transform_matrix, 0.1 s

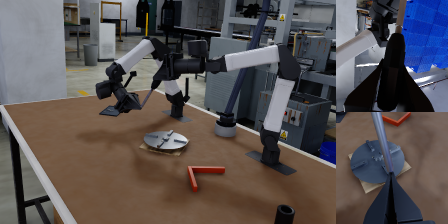R 385 -147 137, -6 87 -49, 97 17 19, 1. L 349 -79 275, 47 -87 -15, 88 47 2, 29. Camera 1032 922 531, -57 -76 -31, -81 58 6
right matrix: -0.250 0.966 -0.061 0.385 0.458 0.174 0.872 -0.147 0.853 0.190 -0.486 0.137; gripper: 0.001
left matrix: -0.050 0.883 0.467 0.349 0.141 0.469 -0.872 -0.079 -0.989 0.022 -0.148 0.275; gripper: 0.029

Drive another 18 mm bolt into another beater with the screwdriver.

right matrix: -0.245 0.967 -0.066 0.384 0.458 0.175 0.872 -0.146 0.855 0.184 -0.486 0.137; gripper: 0.000
left matrix: -0.050 0.884 0.466 0.349 0.141 0.468 -0.872 -0.079 -0.989 0.021 -0.148 0.274; gripper: 0.018
